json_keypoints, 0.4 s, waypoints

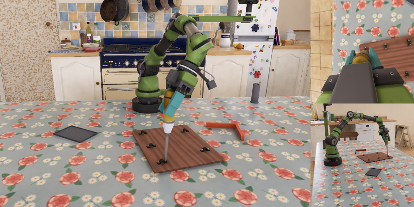R 549 20 182, 21 -48 -85, -97 -22 -11, 41. Camera 1259 -83 433, -95 9 -31, 9 100 1
{"arm": {"points": [524.1, 77.9, 284.0, 578.6, 26.6, 185.5, 519.6, 13.0, 178.7]}}

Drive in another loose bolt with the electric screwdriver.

{"arm": {"points": [529.6, 74.4, 283.1, 563.3, 19.8, 181.1, 542.6, 15.0, 179.1]}}
